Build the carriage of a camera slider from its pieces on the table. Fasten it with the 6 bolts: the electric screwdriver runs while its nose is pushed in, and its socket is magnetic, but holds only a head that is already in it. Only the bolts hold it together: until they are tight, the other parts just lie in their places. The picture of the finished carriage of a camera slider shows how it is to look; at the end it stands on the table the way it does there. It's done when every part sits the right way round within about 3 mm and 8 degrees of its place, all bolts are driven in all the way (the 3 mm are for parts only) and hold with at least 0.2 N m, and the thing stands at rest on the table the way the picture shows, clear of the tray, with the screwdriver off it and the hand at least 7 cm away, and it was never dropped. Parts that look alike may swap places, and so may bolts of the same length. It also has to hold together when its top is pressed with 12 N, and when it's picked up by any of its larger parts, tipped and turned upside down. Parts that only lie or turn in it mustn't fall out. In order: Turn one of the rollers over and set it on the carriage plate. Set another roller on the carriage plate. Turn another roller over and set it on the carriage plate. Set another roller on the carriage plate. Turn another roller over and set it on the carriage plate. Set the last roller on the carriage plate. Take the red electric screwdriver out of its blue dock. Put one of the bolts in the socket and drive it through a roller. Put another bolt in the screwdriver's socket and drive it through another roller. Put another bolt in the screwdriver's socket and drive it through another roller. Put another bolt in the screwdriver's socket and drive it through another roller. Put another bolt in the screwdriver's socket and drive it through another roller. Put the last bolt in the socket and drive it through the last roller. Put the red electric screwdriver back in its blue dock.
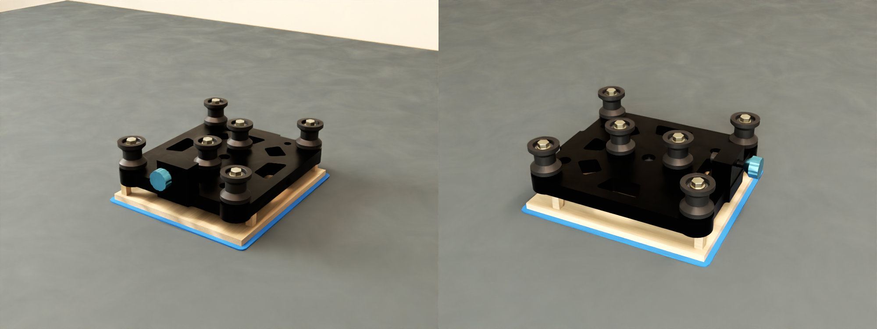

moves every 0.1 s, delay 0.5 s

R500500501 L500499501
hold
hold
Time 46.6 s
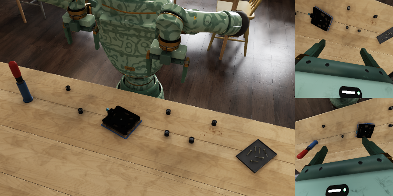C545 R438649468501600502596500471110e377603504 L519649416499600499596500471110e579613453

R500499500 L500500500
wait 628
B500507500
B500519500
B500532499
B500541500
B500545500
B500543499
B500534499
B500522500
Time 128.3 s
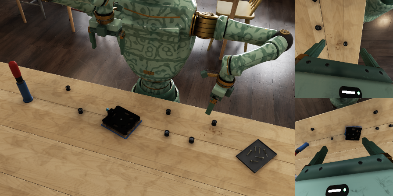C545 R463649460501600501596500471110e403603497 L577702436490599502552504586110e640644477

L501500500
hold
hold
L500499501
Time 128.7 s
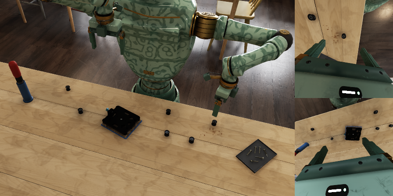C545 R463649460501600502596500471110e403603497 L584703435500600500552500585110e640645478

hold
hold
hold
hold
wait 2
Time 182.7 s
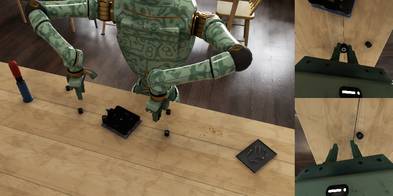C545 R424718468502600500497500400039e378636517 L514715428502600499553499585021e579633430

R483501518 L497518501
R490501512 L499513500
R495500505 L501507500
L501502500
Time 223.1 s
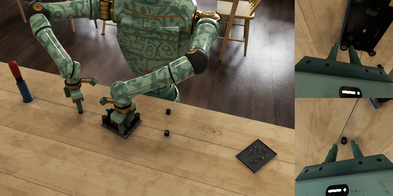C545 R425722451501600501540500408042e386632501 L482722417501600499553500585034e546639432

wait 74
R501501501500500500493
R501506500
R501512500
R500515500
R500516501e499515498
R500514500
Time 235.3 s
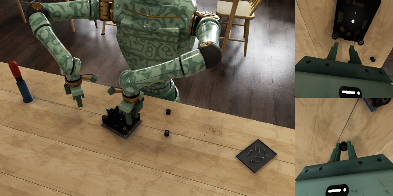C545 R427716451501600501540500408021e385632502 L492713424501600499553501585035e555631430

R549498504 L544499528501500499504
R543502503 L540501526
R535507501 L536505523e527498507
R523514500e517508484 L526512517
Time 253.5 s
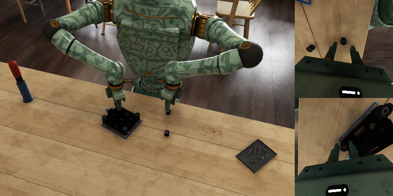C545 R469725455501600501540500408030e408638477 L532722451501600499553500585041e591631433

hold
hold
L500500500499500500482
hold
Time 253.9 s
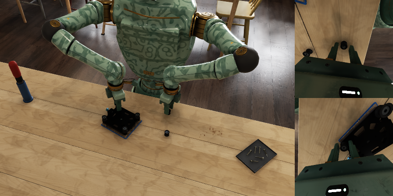C545 R469725454501600501540500408030e408638477 L531729451501600500553500585034e588635431

hold
hold
hold
L500500500500500500494
hold
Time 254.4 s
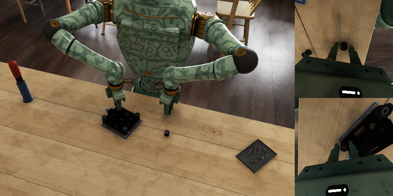C545 R469725454501600501540500408030e408638477 L531730451501600499553500585022e588636431

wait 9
R500498500 L500498500
R500491501 L500491500
R500483501500500499500 L499483501501500501500
R502477499498503494500 L493476499503499507500
R505475497496506488500 L486474498505498513500
R507480495495508484500 L482478496506497518500
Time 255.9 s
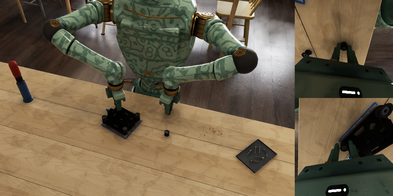C545 R469725455501600501540500408030e408638477 L531730451501600499553500585021e588636431

R508488494495508481500 L479484495507496521500
R509491493496509479500 L479488494509496522500
R508492493497509478504 L479489494509496522500
R508491493497509478500 L480489494509496522500
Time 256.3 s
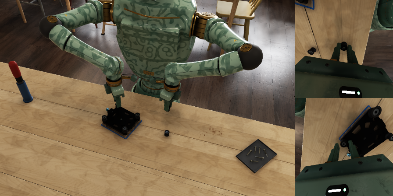C545 R470717454507600499537496407030e405635479 L529722450494600501552502585021e592633433

R508491494497508478500 L479488494509497523500
R508491494498508478500 L479487494510497523500
R508491494499507478500 L480487494510497522500
R508490494499507478500 L481487494510497522500
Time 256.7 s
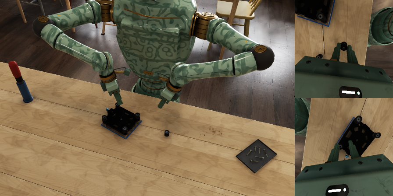C545 R474712451534594490522482404030e395640488 L520716448465593511546507588021e605638438

R508490494499507477503 L481486493510497522500
R507489495500506477500 L481486493510497522500
R506489495501505477500 L482486493511498522500
R506489495501505477496 L482486494511498522500
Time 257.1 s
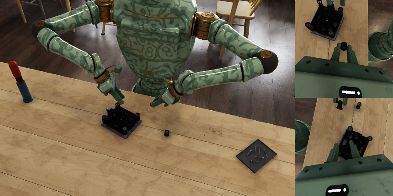C545 R478708448560578483503476403034e387650498 L510711446437575520539509592021e613646443

R507489495501504477500 L483485494511498522500
R506489495501504476500 L483485494511499522500
R506489495502503476500 L484486494510499521500
R505488495502502477500 L488489495508499516500
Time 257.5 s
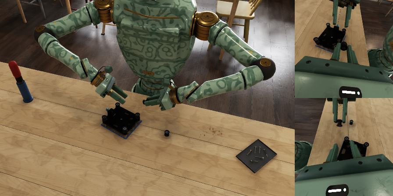C545 R481703446580555476486479403037e384661506 L501705443417549526533507594021e616656446

R505488496501501478500 L492492497506499511500
R504491497501501483504 L496496499503500506500
R502495498501500488500
R502496500500500494497 L500499501
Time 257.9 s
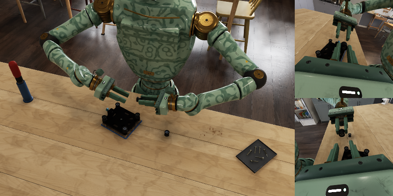C545 R483698443592527472474488404033e385673513 L493698441406516530530503595021e613672449

hold
R501499501
hold
hold
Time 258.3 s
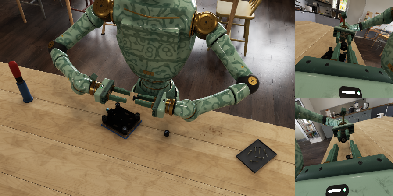C545 R485694441596502471471499404037e390687517 L490695439404501530530501596021e610681451

hold
hold
hold
hold
hold
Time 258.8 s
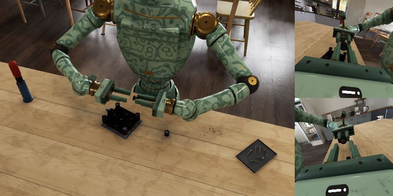C545 R485693441595499470470500405034e392689518 L490695439405501530530501595021e610681451

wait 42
R501500501500500500497
R506499499
R513499497
R516499496
R515499497
R510499498
hold
R501499500
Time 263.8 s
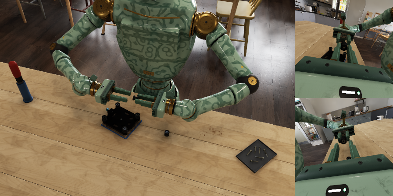C545 R486693441596499471471500404031e392689517 L490695439405501530530501595021e610681451

R500499500500500500485
hold
hold
hold
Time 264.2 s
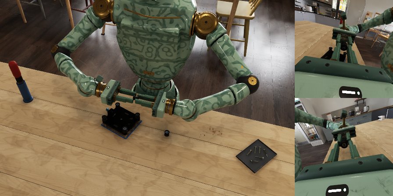C545 R492693440596499471471500404031e395690513 L490695439405501530530501595021e610681451

R500500501500500500494
hold
hold
hold
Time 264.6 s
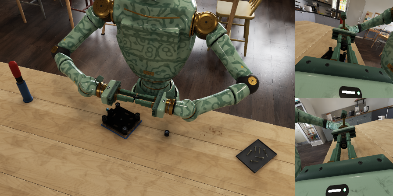C545 R492693439596499470470500404021e395690513 L490695440405501530530501595021e610681451

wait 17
L500499500500500500515
hold
hold
L500500501
R498499501 L503500500
R492500502500500503500 L510499498e507494503
R489502504501500507500 L518500495500500499500
R490505503503499514500 L525502492498500496500
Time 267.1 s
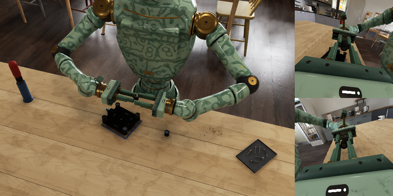C545 R492693440596499471471500404021e395690513 L490695439405501530530501595036e609681451

R492508500503499520500 L527505490495500491504
R493508499503499523500e483450480 L521508491492500485500
R493508499504499523500 L515511493490501481500
R492508500504499523500 L511512493489501479500
R492508500504498523500 L511512492489501479500
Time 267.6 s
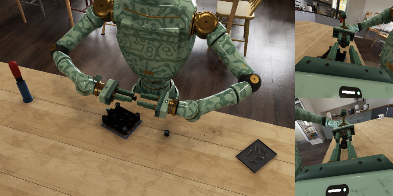C545 R489693440595504470470499404021e392687514 L494695438405502530530500595036e612679452

R492508500504498523500 L511511492490502479500
R492508499505498523500 L511511493490502479500
R491507499505498523500 L511511493489502479500e493474488
R491506500505497523500 L512510492489503478500
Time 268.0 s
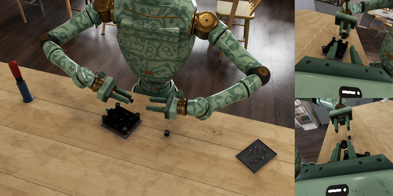C545 R486697440590534473473494404021e386669507 L504699435407523529530504595040e618669452

R490506501505497523500 L513510492490503478500
R490505500505497523500 L513510492491503479500
R490505501505497523500 L513510493491503479500
R490505501505496522500 L514509492490503478504
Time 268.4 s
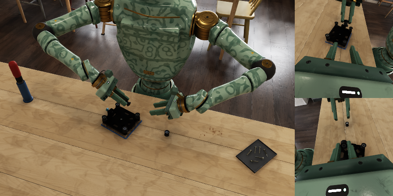C545 R483702440575562477478491403021e387652498 L509705431420554525534508594040e618659448

R490505501506496522500 L513508492491503478500
R490506501506496522500e533474479 L513508492491504478500
R491509501506496521500 L513508492491504478500
R492513501506497519500 L513510493492504479500
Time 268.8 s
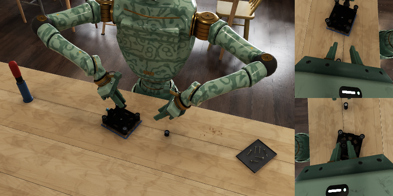C545 R478705439551585485485491401021e394639489 L516710427442579518541509591040e613649443

R495519500504498513500 L513517494494503480500
R498521499502499506500 L510521494495503484503
R499519501 L505518497497502491500
R500513501 L501513500498501497495
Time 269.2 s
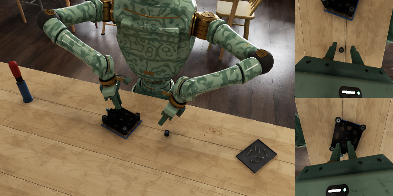C545 R473708440521598494493495400021e405628481 L522713423471595509547506588044e605642438

R501506501 L500507501
L500502502500500500500
hold
L500499501
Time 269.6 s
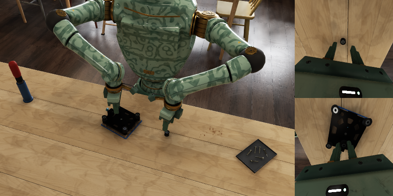C545 R470715439502600500497500400021e416627475 L528719419498600501552500585047e594637433

hold
hold
hold
hold
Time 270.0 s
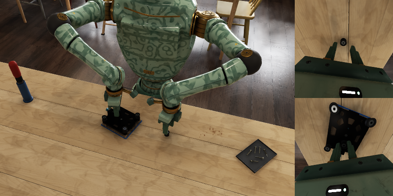C545 R470719439502600500497500400021e416629474 L529723419501600499553500585042e592639433

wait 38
R500501501
R500504501
R500506501500500501500
R499506500
R499504500
hold
R500500501500500500514
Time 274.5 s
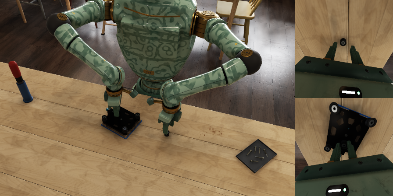C545 R470719440502600500497500400021e416629474 L529723419501600499553500585042e592639433

R500501501500500500509
hold
hold
hold
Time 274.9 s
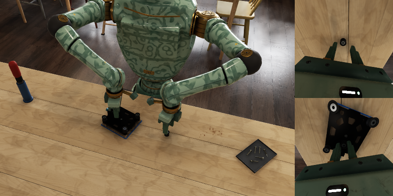C545 R470721440501600500497500400021e417630473 L529723419501600499553500585042e592639433

hold
hold
hold
hold
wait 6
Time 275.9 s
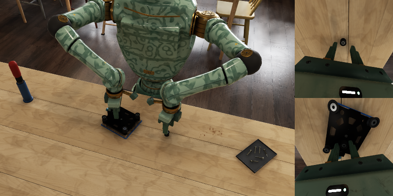C545 R470722440501600500497500400030e416631473 L529723419501600499553500585042e592639433

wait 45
L500500500500500500494
L499504500
L497509500500500500491
L497514500
L498516500
L500514500
L500511500
L500507500
L500503500
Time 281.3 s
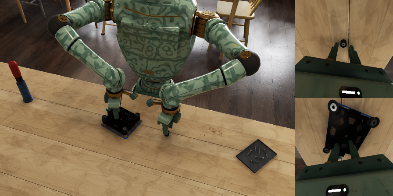C545 R470722440501600500497500400030e416631473 L528726419501600499553500585033e591640432

hold
hold
L500499501500500500483
hold
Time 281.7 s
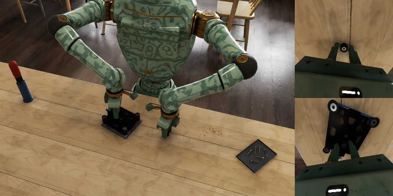C545 R470722440501600500497500400030e416631473 L528732419501600499553500585033e590644432

hold
hold
hold
L500499500500500500494
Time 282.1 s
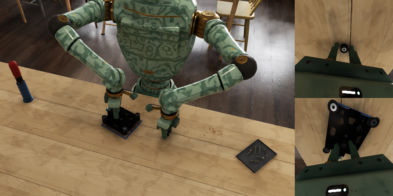C545 R470722440501600500497500400030e416631473 L528732419501600499553500585033e590644432

hold
hold
L500500501
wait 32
R500494500 L501494500
R500487500500500500504 L501486500
R496477502 L500473501
R490468504500501500500 L499462501
R479466507500503500500 L491461504
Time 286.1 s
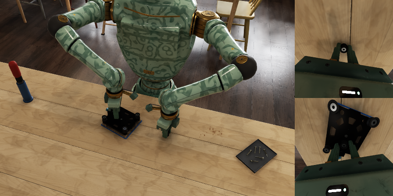C545 R470722440501600500497500400030e416631473 L527732419501600499553500585021e590644432

R468471512500505500503 L479467508
R460476514500506500500 L465479511
R459477514500506500503 L456492513
R459477514501506500500 L453499514
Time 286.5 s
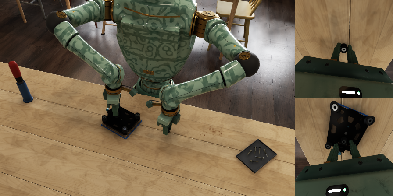C545 R469715440501600500497500400034e415627475 L528724419501600499553500585021e591641432

R458477514501507500503 L453500515
R457478514501507501500 L453499516
R457479513500506501503 L453499516
R457479512500506501500 L457501514
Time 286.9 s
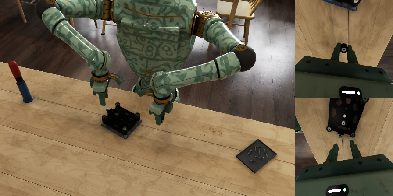C545 R455703444501600499490500401040e405619485 L517712422502600499553500585021e585634431

R458479512501507500503 L463506512
R458479512501507500500 L473512508
R458478511500506501503e486507531 L484518504
R458478512500506501500e486513529 L493520502
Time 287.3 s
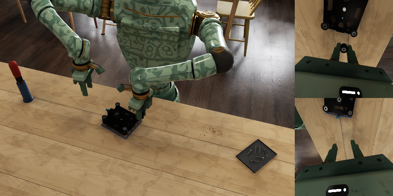C545 R437693449501600500480500402046e393615499 L497712428502600500553499585021e566635429

R458479513501506501503 L499518501
R458478513501506501500e491509525 L501510500
R459479514501506501500 Le499500501
R457481514501506501500e493511521
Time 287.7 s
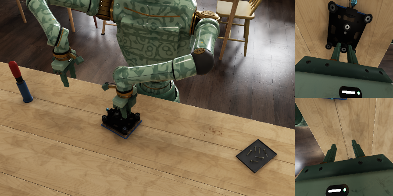C545 R419684454502600499471500404052e385614514 L482716432502600500553499585021e550638431

R456482515500505501503
R455488515501504501500e495513516
R454490514501503501500 L500499500
R453496515501503501500
